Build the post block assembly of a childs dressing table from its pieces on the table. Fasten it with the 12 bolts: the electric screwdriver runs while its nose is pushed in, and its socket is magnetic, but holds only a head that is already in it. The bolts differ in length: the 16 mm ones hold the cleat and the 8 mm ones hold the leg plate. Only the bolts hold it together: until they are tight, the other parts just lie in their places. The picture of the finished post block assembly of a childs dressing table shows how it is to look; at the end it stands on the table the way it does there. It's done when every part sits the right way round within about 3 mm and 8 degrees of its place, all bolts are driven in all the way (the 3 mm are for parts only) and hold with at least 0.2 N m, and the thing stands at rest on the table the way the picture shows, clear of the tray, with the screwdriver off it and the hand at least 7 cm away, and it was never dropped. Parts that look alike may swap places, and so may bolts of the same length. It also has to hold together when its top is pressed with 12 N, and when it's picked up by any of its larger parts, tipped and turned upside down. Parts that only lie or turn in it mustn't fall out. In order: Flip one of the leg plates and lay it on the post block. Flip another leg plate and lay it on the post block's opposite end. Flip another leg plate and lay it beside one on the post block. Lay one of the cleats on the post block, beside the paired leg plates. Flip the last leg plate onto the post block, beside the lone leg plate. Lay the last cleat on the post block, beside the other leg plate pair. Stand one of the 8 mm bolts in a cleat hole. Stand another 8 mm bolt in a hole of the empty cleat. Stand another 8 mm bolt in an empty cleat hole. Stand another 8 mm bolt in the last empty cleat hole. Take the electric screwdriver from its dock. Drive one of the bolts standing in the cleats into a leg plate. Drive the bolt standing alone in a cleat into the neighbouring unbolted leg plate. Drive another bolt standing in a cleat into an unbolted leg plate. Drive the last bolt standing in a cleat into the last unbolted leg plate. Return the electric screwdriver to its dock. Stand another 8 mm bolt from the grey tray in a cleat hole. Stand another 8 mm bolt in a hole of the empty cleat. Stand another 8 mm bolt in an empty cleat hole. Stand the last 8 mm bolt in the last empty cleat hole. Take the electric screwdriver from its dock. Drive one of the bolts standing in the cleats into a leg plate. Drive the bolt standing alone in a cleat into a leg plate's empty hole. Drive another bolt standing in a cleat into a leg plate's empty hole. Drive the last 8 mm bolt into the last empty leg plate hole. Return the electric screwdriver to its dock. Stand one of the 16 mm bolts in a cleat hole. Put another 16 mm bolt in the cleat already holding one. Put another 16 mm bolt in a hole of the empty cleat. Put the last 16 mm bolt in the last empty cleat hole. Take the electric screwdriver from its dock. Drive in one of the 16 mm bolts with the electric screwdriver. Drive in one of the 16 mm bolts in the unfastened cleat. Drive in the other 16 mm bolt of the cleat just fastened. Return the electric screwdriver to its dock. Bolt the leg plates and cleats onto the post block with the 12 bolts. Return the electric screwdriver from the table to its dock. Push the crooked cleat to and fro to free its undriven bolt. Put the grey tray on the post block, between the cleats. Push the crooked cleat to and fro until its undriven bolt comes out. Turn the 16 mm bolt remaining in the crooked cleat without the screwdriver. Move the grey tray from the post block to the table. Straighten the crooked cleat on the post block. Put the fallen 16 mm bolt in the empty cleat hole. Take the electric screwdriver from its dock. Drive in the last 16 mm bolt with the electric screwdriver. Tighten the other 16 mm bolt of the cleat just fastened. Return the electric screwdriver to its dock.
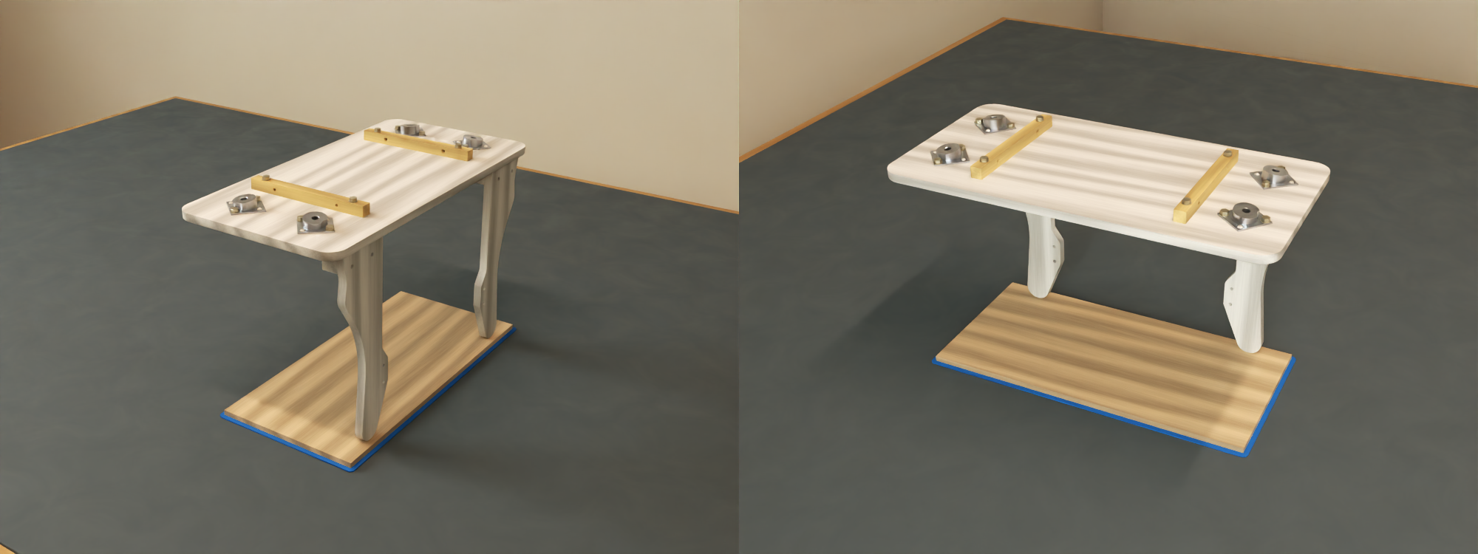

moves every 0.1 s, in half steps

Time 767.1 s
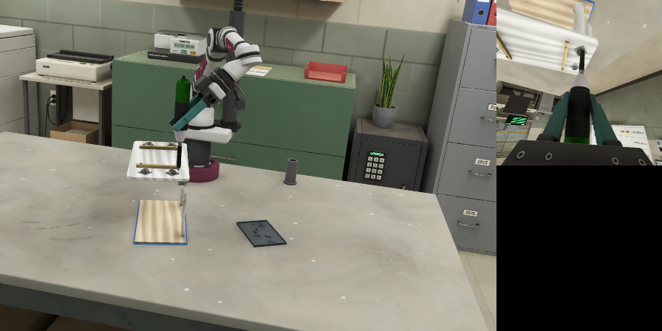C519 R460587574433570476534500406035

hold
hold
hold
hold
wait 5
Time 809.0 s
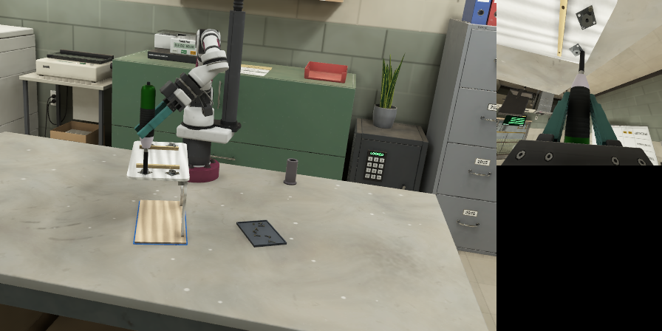C519 R440592569433570476534500406035

hold
hold
R500506500
hold
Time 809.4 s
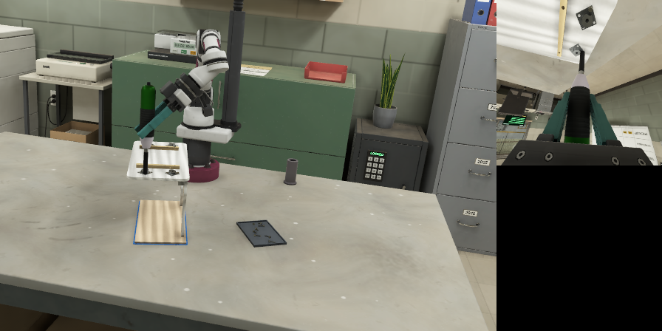C519 R440592569433570476534500406035

hold
hold
hold
R500506500
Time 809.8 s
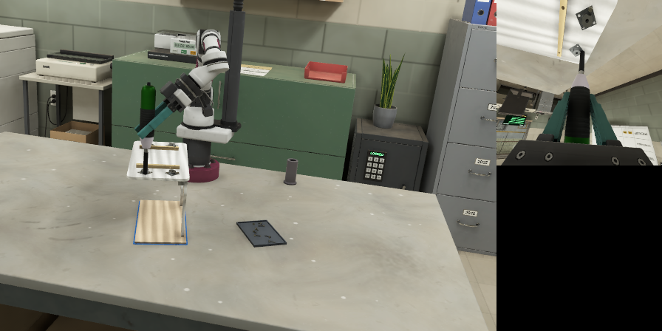C519 R440592569433570476534500406035

hold
R500506500
hold
hold
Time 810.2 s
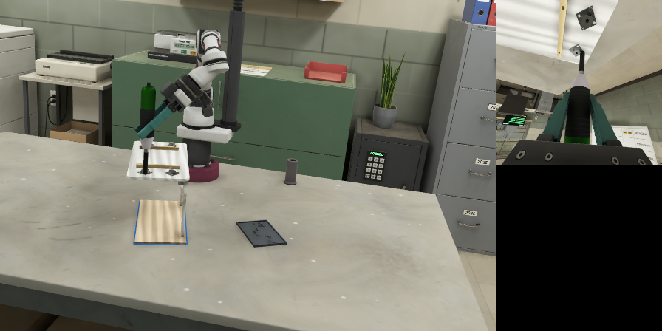C519 R440592569433570476534500406035

R500506500
hold
hold
hold
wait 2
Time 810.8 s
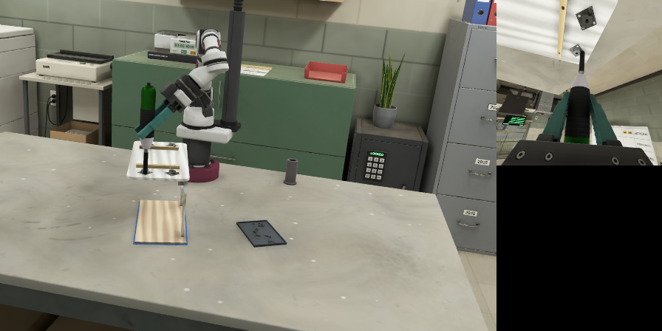C519 R440592569433570476534500406035

hold
hold
hold
hold
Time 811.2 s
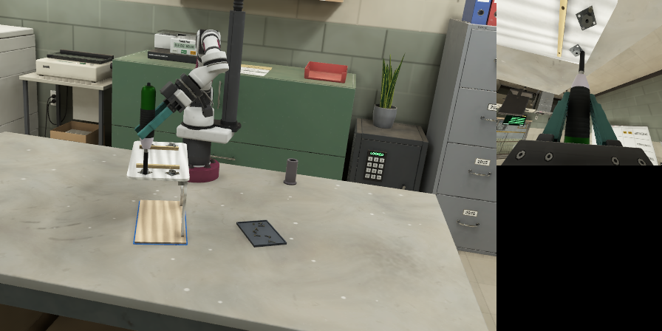C519 R440592569433570476534500406035

hold
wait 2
R500502500
R500498500
R500494500
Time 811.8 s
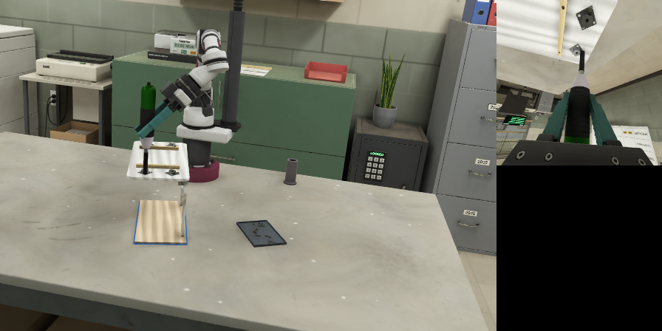C519 R440592569433570476534500406035

R500490500
R500482500
R500470500
R500466500
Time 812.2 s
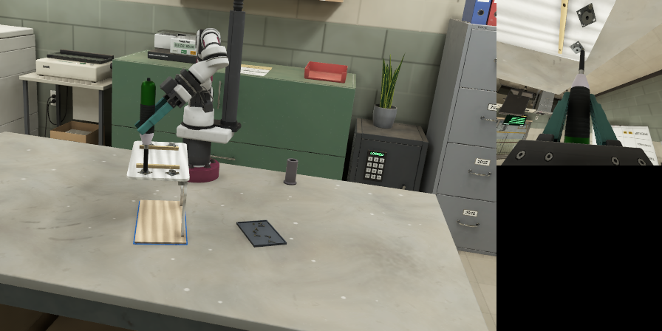C519 R440588569433571477534501406035

R499466506
R498468511
R494476529
R491484552
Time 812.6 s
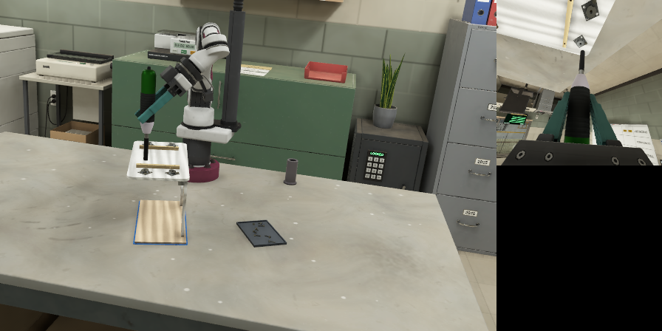C519 R440583570433570476534500406035

R488492571
R486496585
R485500591
R483500595
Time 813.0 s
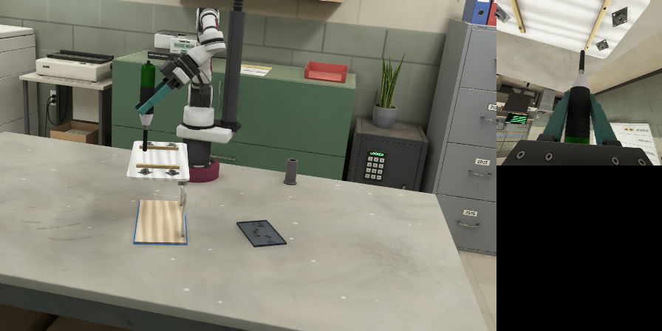C519 R436582588433570475535499406035

R483500598
R483500598
R483500595
R484500592
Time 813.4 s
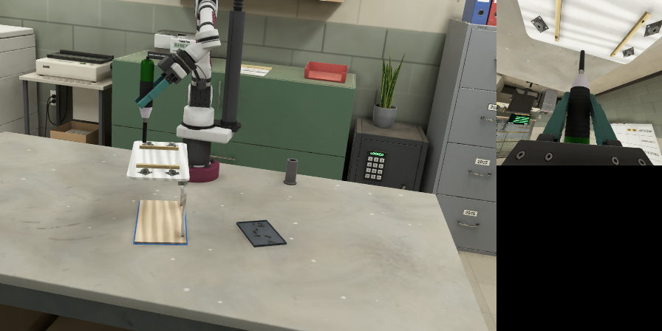C519 R433582607433570475535500406035

R487504580
R492512563
R494518539
R499518518
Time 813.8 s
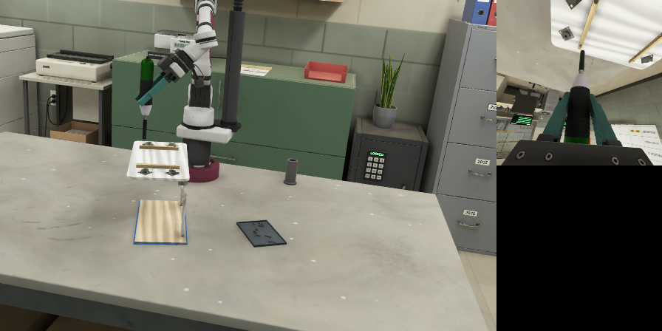C519 R430585621433570476534500406035

R501514504
R500508500
hold
hold
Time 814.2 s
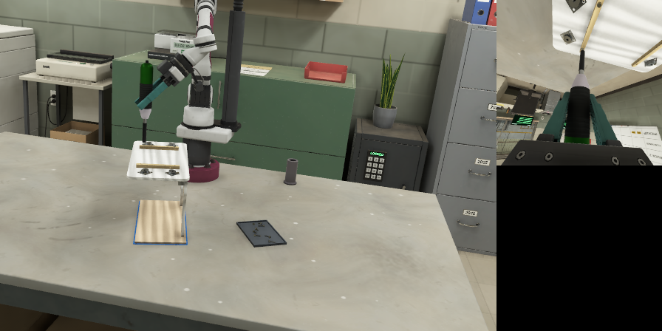C519 R430587621433570476534500406035

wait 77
R500500500
R500502500
R500504500
R498504501
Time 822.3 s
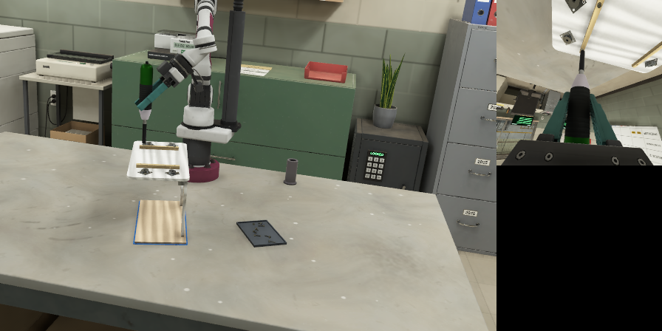C519 R430588621433570476534501406035

R498504501
R500506500
R501506502
R501504502
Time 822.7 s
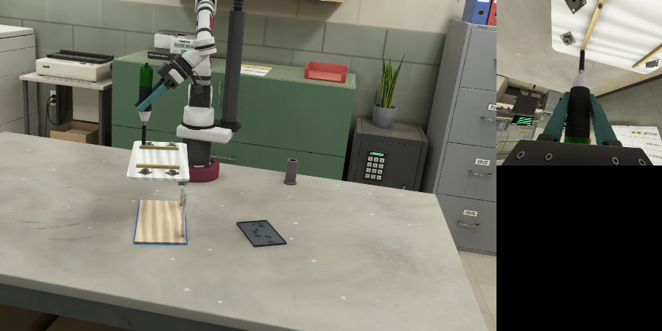C519 R430589621433570476534500406035

R501506502
R500508500
hold
hold
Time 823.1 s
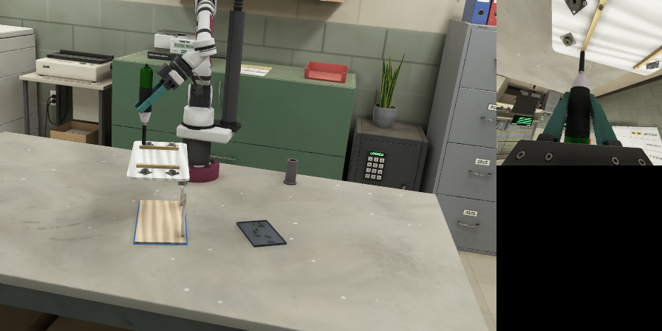C519 R430590621433570477534501406035

hold
hold
hold
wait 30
R499498498
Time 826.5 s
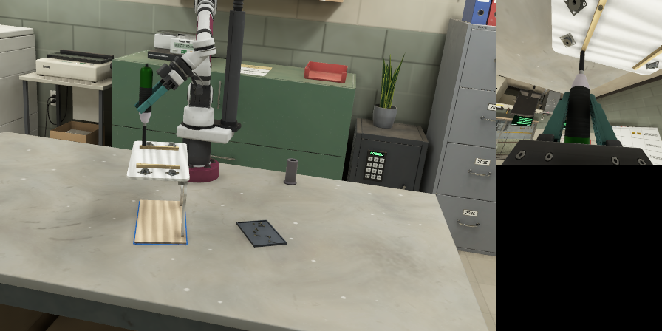C519 R430590621433571476534501406035

R500494497
R502486499
R500476500
R500470503
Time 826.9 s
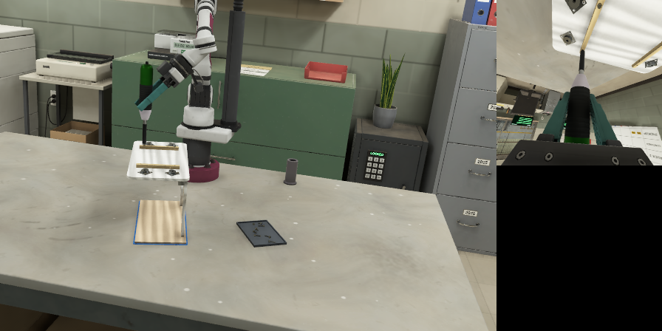C519 R430587621433571476534500406035

R498470507
R495478521
R495486536
R495498544
